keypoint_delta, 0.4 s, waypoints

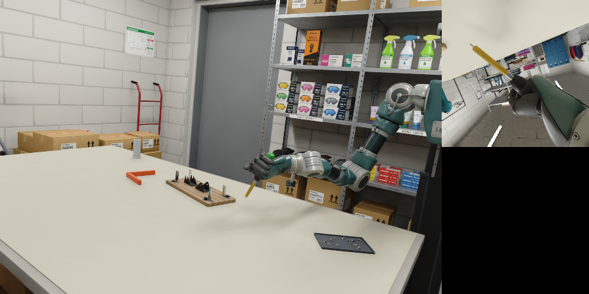R 99 216 1047, -91 -34 24, -38 44 -82, 0, tips 35 64 103, 20 38 68, 6 37 68, -9 33 63, -22 31 60. Base. Camera 420, 2 18 98, 100 -9 0

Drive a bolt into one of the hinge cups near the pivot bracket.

R437481540524509554517502555t499501499i502508488m500506489r498511490l500510488
